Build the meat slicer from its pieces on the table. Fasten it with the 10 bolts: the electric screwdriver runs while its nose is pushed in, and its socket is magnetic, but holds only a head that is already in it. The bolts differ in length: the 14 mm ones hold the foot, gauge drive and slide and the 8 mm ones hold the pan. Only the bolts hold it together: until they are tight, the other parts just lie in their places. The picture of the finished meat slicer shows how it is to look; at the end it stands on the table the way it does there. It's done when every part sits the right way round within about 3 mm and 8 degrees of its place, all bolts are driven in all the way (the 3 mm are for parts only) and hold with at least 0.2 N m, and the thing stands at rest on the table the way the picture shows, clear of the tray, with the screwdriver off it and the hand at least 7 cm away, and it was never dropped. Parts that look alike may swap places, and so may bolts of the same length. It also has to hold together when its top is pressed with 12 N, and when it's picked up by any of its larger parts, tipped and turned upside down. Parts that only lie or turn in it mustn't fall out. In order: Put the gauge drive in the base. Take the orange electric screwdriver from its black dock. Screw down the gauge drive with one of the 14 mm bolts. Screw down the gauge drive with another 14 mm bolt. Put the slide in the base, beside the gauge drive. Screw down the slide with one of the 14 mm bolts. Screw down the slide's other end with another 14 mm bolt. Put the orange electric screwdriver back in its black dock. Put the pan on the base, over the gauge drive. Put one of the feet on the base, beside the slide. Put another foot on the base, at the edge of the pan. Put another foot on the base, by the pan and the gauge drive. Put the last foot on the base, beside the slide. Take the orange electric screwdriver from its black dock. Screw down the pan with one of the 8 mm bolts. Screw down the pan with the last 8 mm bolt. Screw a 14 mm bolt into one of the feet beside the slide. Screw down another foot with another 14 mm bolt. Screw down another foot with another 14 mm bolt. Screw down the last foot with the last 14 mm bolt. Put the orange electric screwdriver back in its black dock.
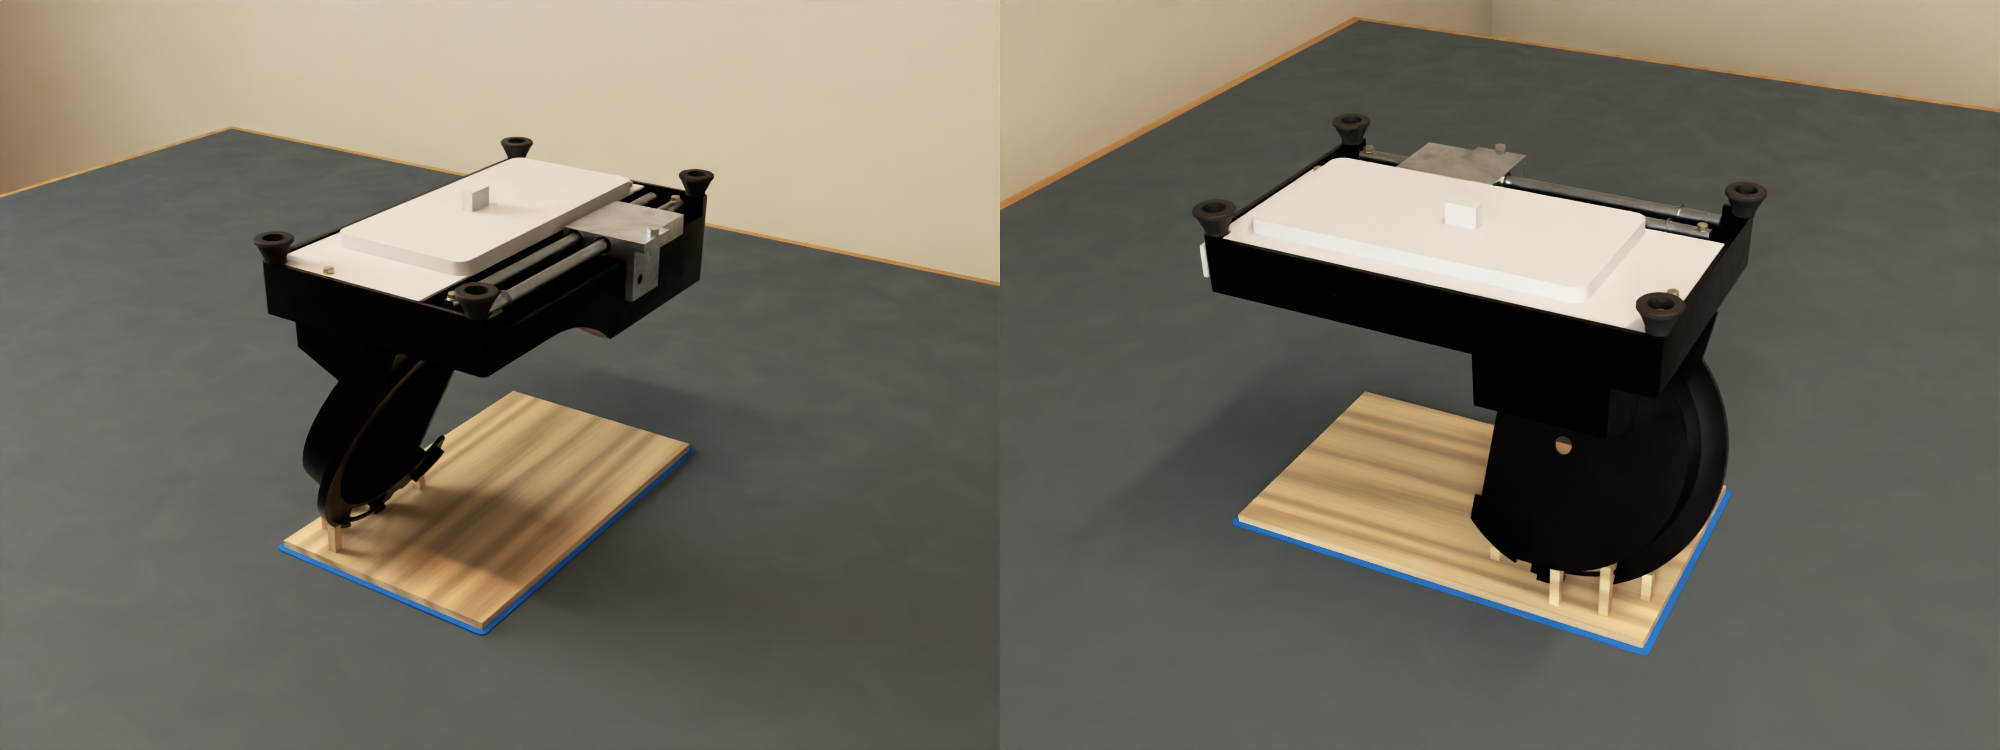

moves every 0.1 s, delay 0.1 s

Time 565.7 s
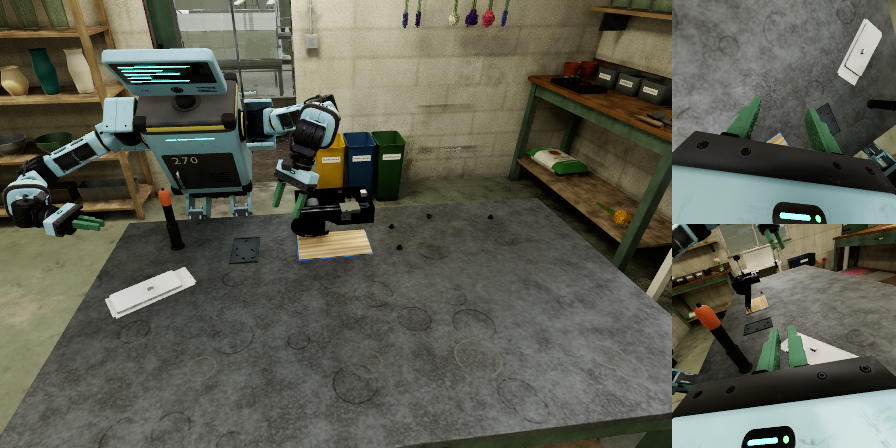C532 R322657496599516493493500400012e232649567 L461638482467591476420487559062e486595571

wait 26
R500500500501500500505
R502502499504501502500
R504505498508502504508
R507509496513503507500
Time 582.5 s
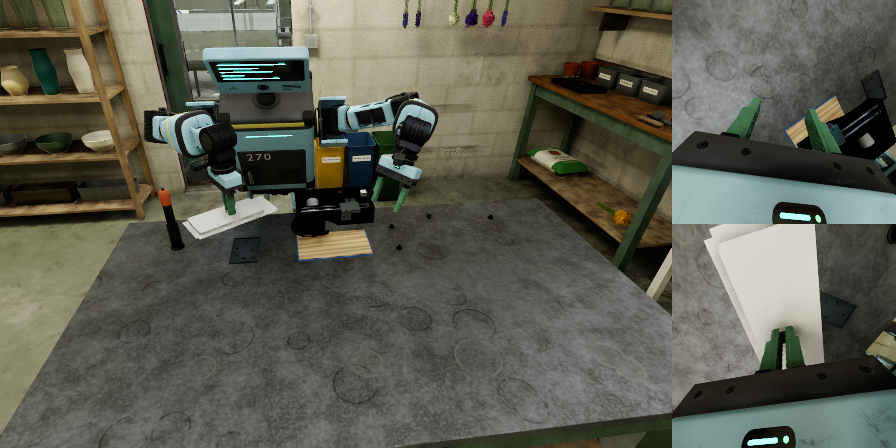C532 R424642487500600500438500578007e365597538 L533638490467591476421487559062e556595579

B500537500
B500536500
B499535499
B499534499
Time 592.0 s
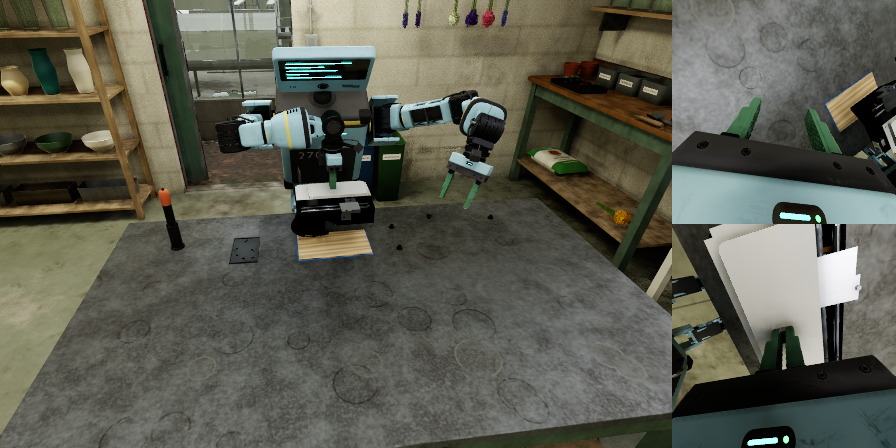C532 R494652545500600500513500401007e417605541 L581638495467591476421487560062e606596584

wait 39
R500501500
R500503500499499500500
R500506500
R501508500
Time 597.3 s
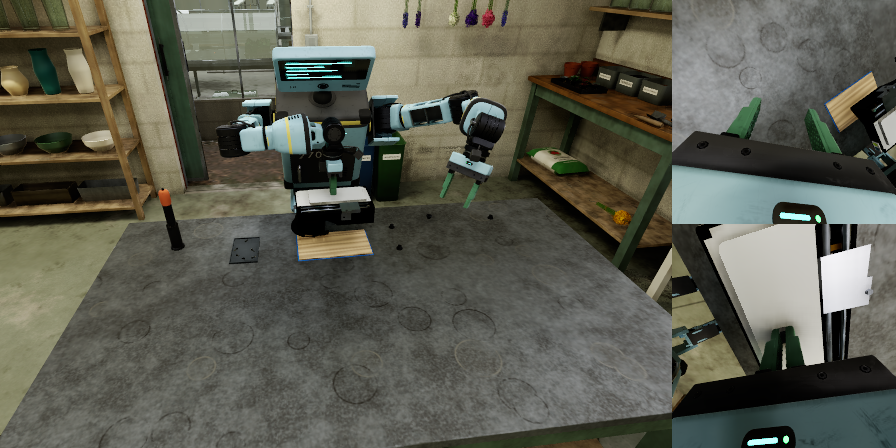C532 R494657545500600500514500401007e417608541 L581638495467591476421487560062e606596584

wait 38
R500500500499501500500
hold
R499500499
hold
R500501499
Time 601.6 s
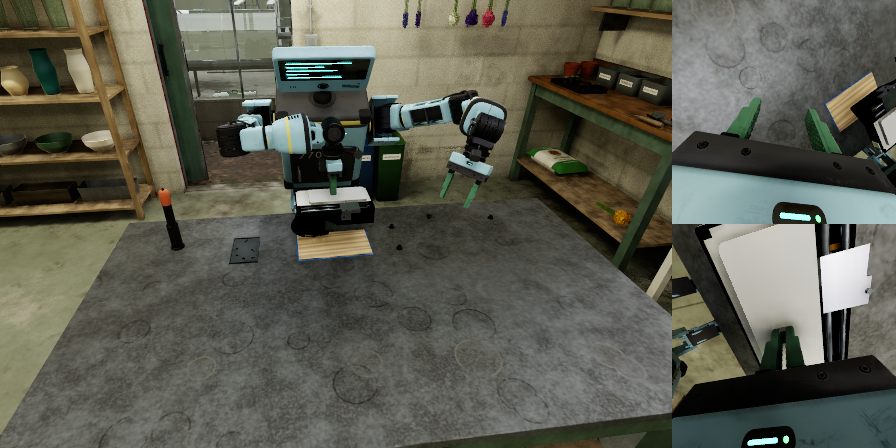C532 R494657545500600499513499401007e417608541 L581638495467591476421487560062e606596584

hold
hold
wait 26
R500501500500500500507
hold
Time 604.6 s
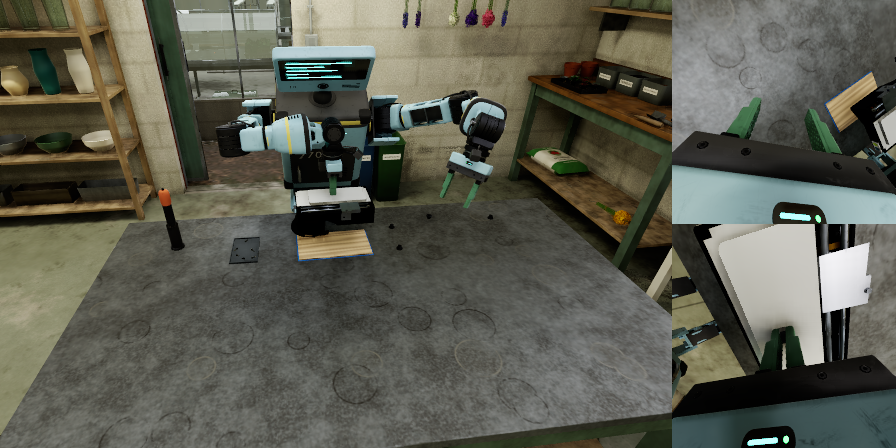C532 R494657545500600499513499401007e417608541 L581638495467591476421487560062e606596584

R500501500500500500514
R500500500500500500509
hold
R500500500
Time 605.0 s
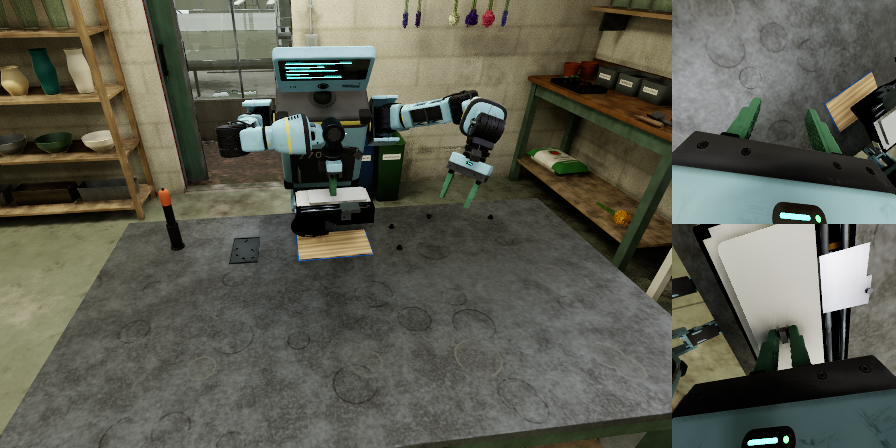C532 R494658545500600499513499401016e417608541 L581638495467591476421487560062e606596584

R500500500
R500498500
R500494500
R500490500
R500485500
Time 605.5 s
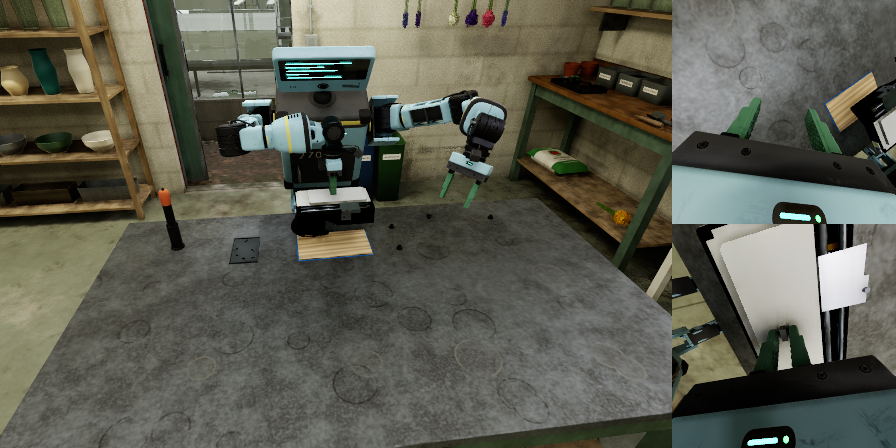C532 R494656545500600499513499401016e417608541 L581638495467591476421487560062e606596584

R501480500
R501476500
R500472500
R500475500
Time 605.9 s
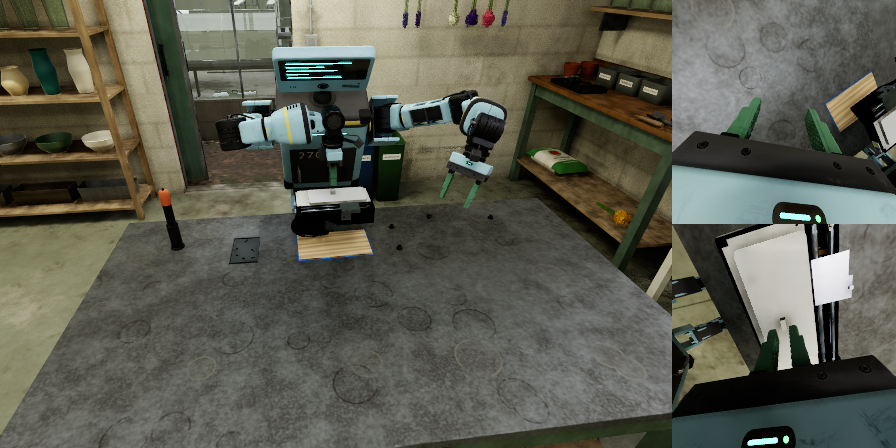C532 R494646545500600499513499401016e418603542 L581638495467591476421487560062e606596584

R500482500
R500490500
hold
hold
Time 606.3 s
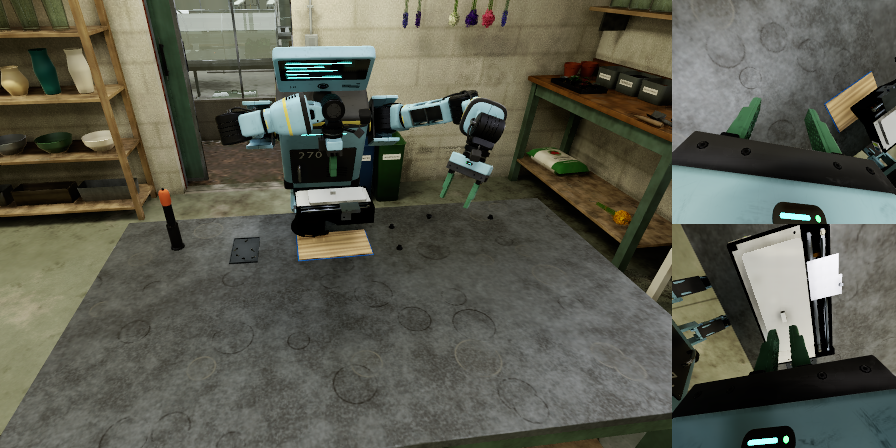C532 R494639545500600499513499401016e418599543 L581638495467591476421487560062e606596584

hold
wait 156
L499502502501499500496
L496506505501498499500
L492514509503496499466
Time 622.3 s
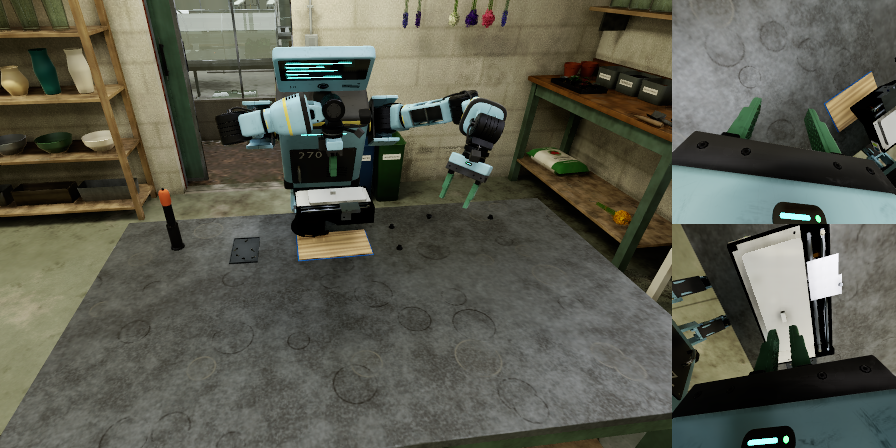C532 R494639545500600499513499401016e418599543 L580639496467592477420487559058e607596585

L489523514505493498500
L487531519507490497500e509508508
L484535522507488497500
L484538524508487497500
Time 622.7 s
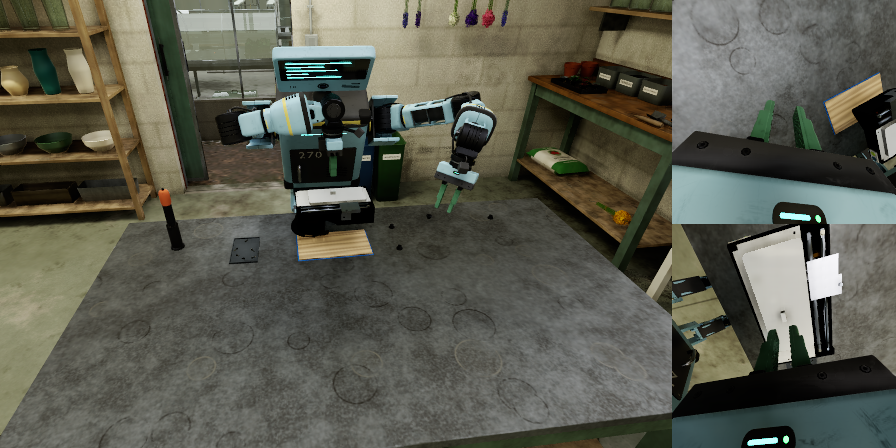C532 R494639545500600499513499401016e418599543 L575650503473594480413485547028e609597587

L484537525508487496500e506510503
L483537525507487496500
L483537525507487496500
L482538526507487495500
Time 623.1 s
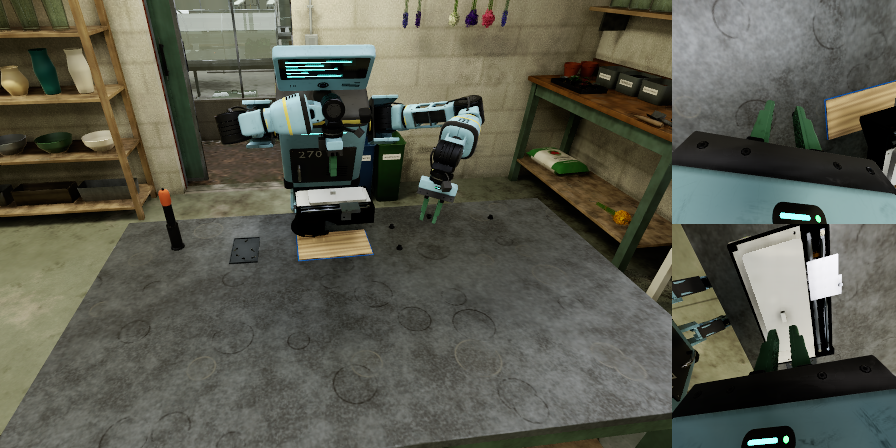C532 R494639545500600499513499401016e418599543 L567669515484598488404487525028e612602589

L482536526506487495500
L482538526506486495500e497512492
Re499499501 L482538525506486495500
L484535523506487495500
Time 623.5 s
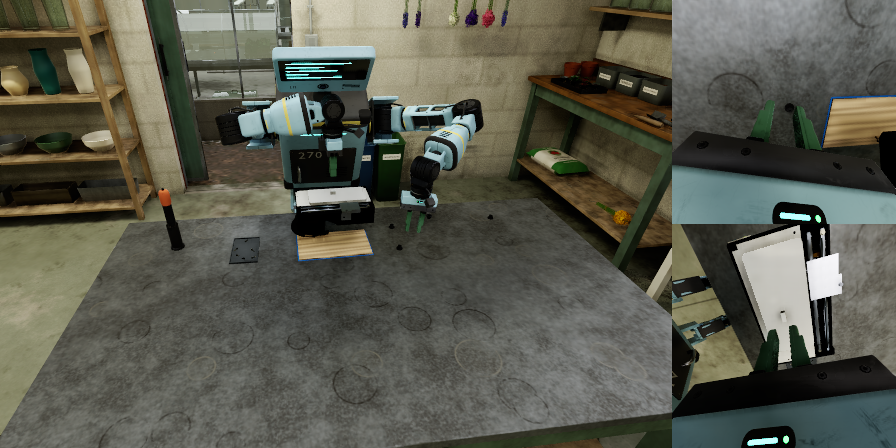C532 R494640545500600499513499401016e418599543 L560684525493600494400493506028e611604586

L485531519504489496500
L488526515503491497500
L493517510503494498500e496510492
L496509506502497498500
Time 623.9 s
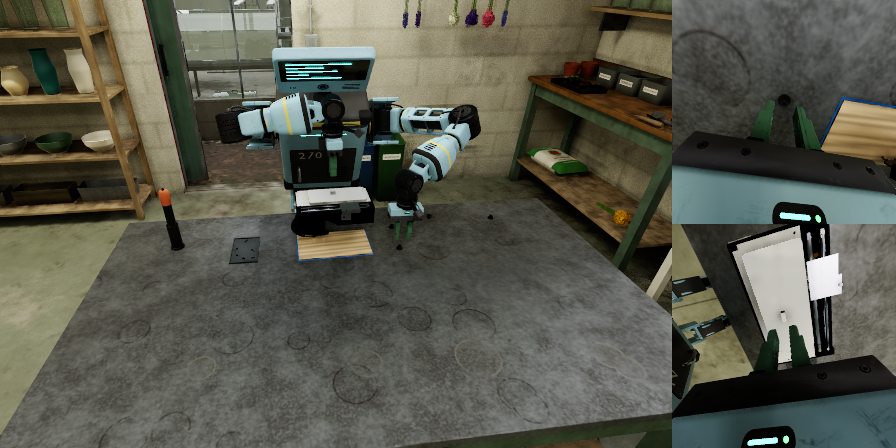C532 R494639545500600499513499401016e418598543 L554696533499600499400499490028e607608580

L499504502
L500502501
hold
hold
hold
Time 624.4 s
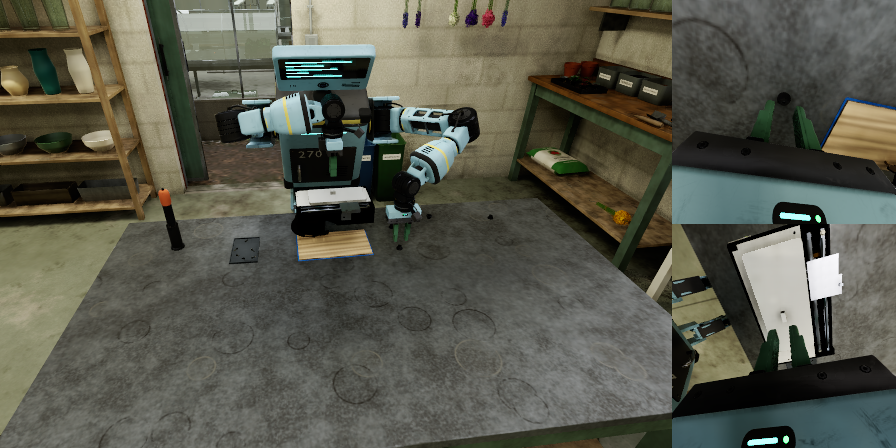C532 R494639545500600499513499401016e418598543 L553698534500600500401500489028e606610579

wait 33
L500502500
L500506500
L500510500
L500512500
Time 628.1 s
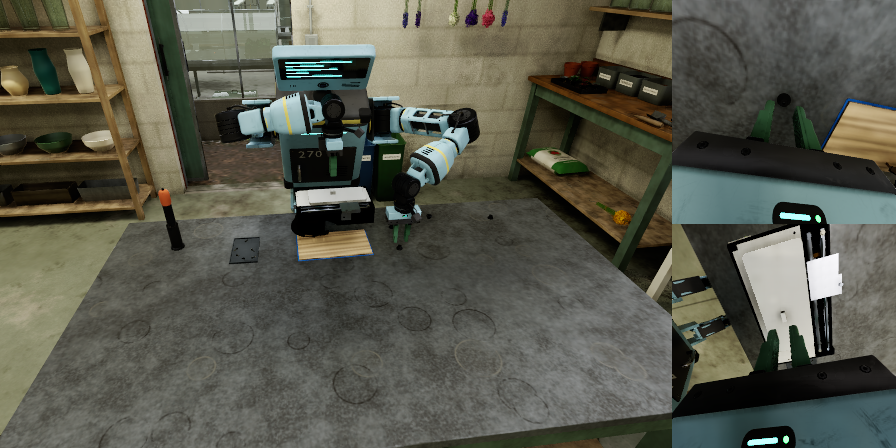C532 R494639545500600499513499401016e418598543 L553699534500600500401500489028e606610579

L500512500
L500511500
L500508500
L500505500
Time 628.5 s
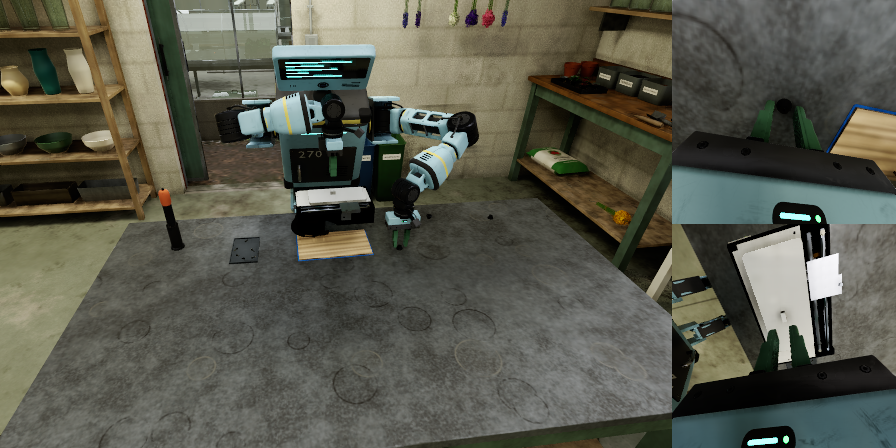C532 R494639545500600499513499401016e418598543 L553704534500600500401500488028e606613578

hold
hold
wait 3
L500500500500499500494
hold
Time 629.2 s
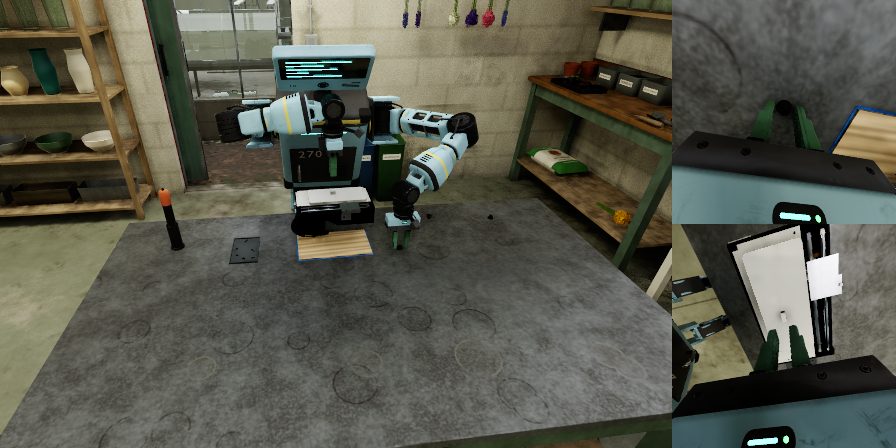C532 R494639545500600499513499401016e418598543 L553705534500600500401500488027e606614577

L500500500500500500494
hold
L500500500500500500494
hold
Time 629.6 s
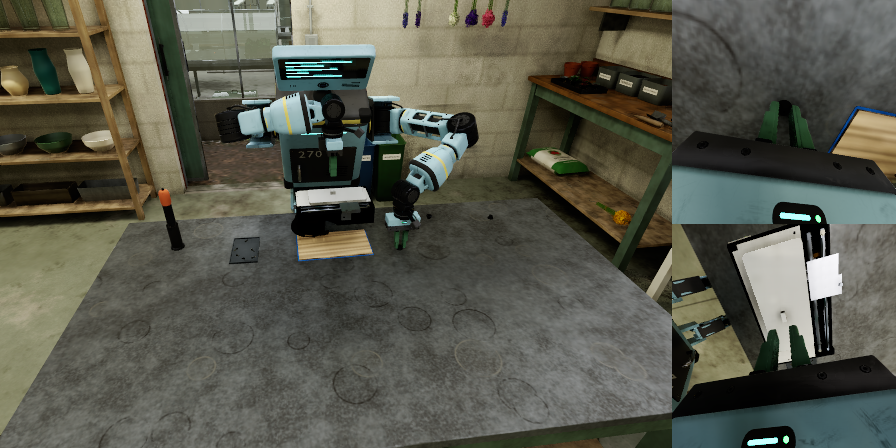C532 R494639545500600499513499401016e418598543 L553705534500600500401500488015e606614577

L500500500500500500495
L500500500500500500504
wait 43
R500499499500500498500 L500498500
R500498498501500494521 L500496500
R499496496502500488500 L499490500500500501500
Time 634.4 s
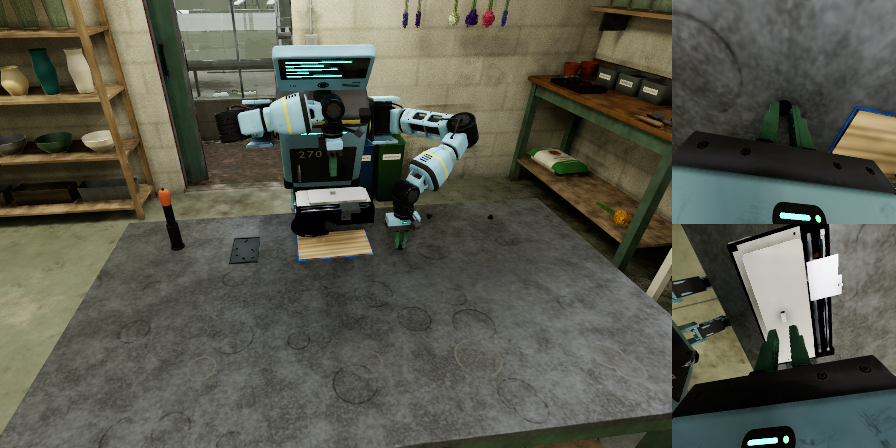C532 R494639545501600499513499401016e417598543 L553705534500600500401500488015e606614577

R498494495502500483500 L498483500500500503500
R498492494503500478500 L496474500499500506500
R498490493504500473500 L495468500499500509500
R497488493504501471500 L493463500499500512500
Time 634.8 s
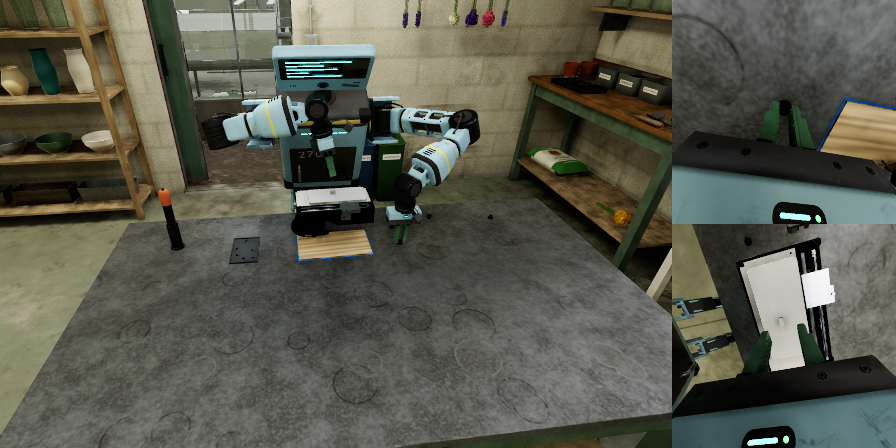C532 R494636543531595503513499401037e400608543 L552696534494600499401494488015e610611583

R497487492504501470500 L491458500498500515500
R497486492504500470500 L490456499498500517500e514494523
R496486492504500471500 L490457499498500518500
R496485492505500471500 L489457499499500517500
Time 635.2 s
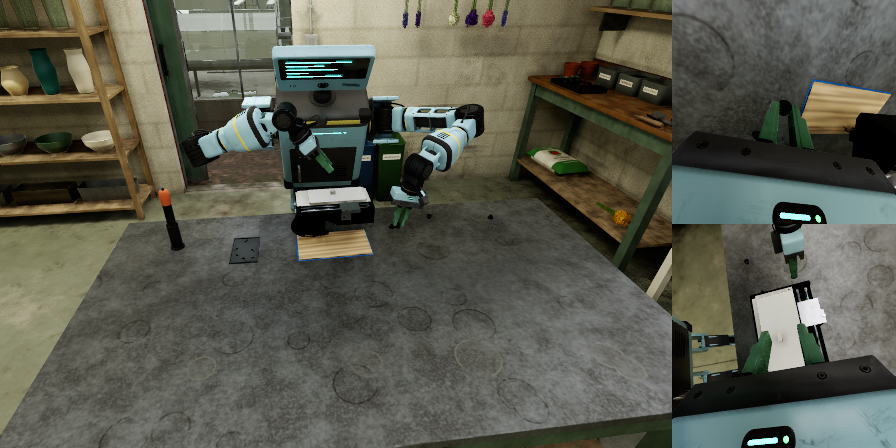C532 R492631540565575507512499401037e386620547 L549680534474597496404474488015e615609590

R495484492505500471500 L490456499499500517500
R494485492504500471500e479536518 L490457499498500517500
R494483492504500471500 L490457498498500517500
R494484492504500474500 L490456498498500517500e504498510
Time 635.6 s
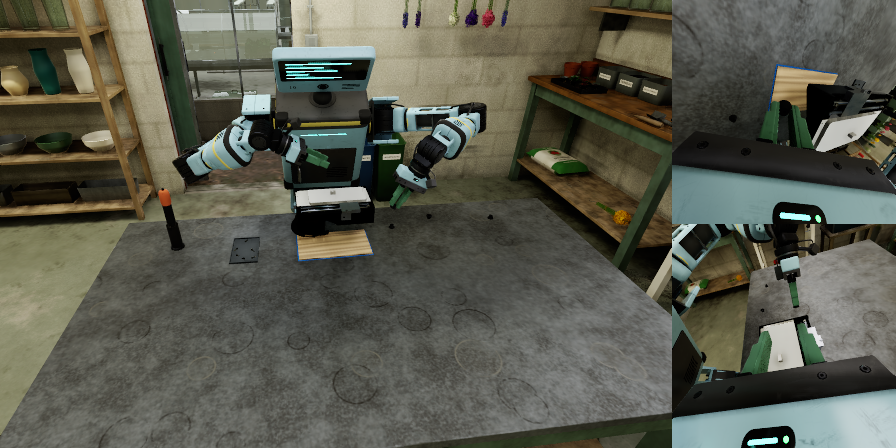C532 R490624536591540510511500401037e375637554 L544660534450586494414450489015e619609598

R495488493504499477500 L490455500498500517500
R496491495503499482500 L490454501498500517500
R497494496502500488500 L491454501498500517500
R499496498501500494500 L489457500498501517500
